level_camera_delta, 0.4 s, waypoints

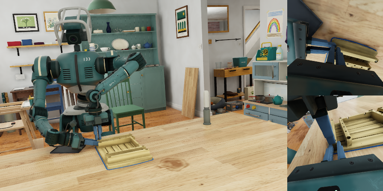R -267 418 1211, 89 32 32, 34 0 -94, 13. L -257 393 1220, 1 100 0, 91 -1 41, 6. Base. Camera 447, -1 16 99, 100 8 0

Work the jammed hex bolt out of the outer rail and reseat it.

R499509502499500503487 L499496499500500501494 B500500500
